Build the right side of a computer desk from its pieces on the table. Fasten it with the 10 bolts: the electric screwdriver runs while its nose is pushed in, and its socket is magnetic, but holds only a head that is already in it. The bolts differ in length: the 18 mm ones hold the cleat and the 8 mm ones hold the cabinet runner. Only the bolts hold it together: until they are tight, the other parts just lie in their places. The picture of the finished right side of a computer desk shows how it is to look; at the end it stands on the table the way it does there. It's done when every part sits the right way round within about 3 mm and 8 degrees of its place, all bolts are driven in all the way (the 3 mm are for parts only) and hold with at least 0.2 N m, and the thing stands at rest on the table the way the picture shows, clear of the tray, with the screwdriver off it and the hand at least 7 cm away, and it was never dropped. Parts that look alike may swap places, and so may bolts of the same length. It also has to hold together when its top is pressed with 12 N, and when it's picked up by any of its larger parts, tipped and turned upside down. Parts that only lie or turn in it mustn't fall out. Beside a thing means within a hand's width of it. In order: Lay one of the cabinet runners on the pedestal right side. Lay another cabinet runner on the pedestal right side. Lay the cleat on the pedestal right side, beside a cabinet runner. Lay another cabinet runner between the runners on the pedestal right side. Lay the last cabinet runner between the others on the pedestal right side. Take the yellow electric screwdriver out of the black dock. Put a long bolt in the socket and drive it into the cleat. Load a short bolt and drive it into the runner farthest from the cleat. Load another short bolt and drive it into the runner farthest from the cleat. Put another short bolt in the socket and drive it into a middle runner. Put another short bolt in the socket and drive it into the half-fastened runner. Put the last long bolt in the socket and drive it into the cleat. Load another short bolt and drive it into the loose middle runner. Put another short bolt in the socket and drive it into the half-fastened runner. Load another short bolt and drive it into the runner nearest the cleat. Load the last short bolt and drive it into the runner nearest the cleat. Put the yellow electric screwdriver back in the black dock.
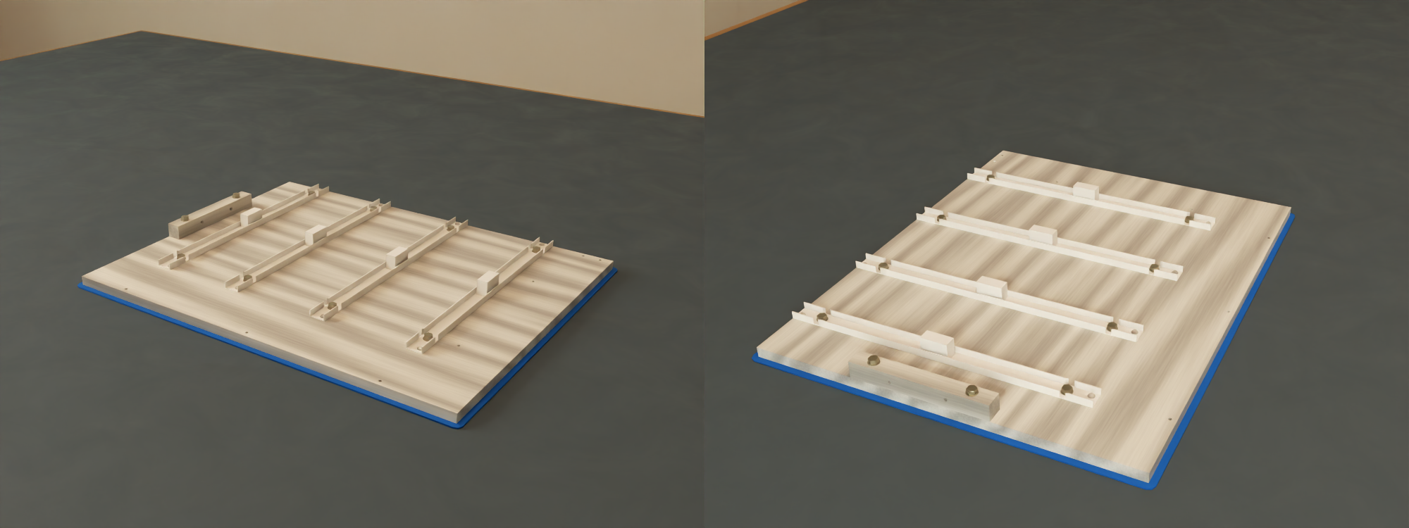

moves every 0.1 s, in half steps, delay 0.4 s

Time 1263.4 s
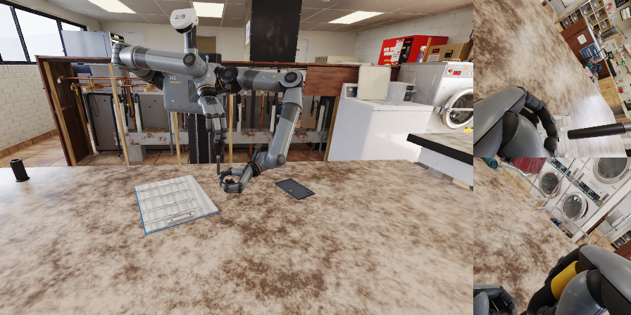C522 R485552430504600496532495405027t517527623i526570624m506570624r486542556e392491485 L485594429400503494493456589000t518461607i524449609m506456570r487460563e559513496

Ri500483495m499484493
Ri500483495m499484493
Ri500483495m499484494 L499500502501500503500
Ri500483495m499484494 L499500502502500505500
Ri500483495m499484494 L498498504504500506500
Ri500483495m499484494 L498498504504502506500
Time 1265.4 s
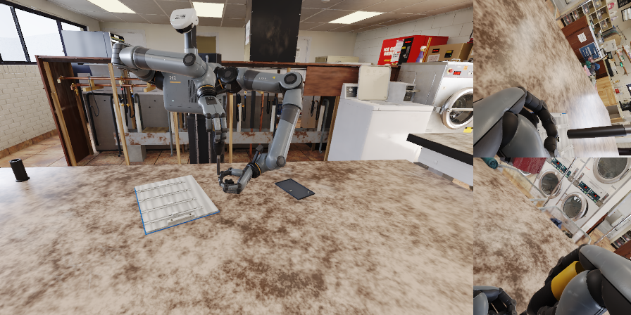C522 R485552430504600496532495405027t517527623i526570624m506570624r486542556e392491485 L485594429400497494496453588000t518461607i524449609m506456570r487460563e558514495

Ri500483495m499484494
Ri500483495m499484493
Ri500483495m499484493
Ri500483495m499484494
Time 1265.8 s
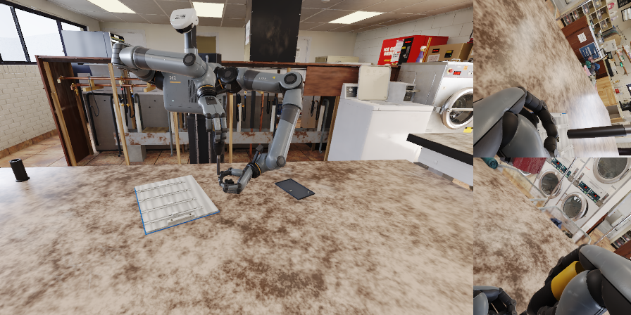C522 R485552430504600496532495405027t517527623i526570624m506570624r486542556e392491485 L485593429400497494496453588000t517461607i524450609m506456570r487460563e558514495

Ri500483495m499484494
Ri500483495m499484494
Ri500483495m499484494
Ri500483495m499484494
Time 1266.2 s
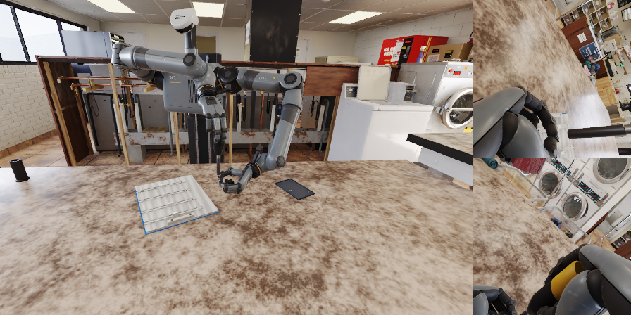C522 R485552430504600496532495405027t517527623i526570624m506570624r486542556e392491485 L485593429400497494496453588000t517461607i524450609m506456570r487460563e558514495

Ri500483495m499484493
Ri500483495m499484493
Ri500483495m499484494
Ri500483495m499484494
Ri500483495m499484494
Ri500483495m499484494
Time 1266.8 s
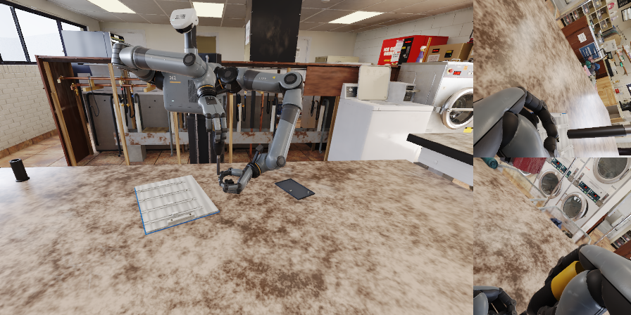C522 R485552430504600496532495405027t517527623i526570624m506570624r486542556e392491485 L485594429400497494496453588000t517461607i524450609m506456570r487460563e558514495

Ri500483495m499484494 Lt501498499
Ri500483495m499484493
Ri500483495m499484493
Ri500483495m499484494
Ri500483495m499484494
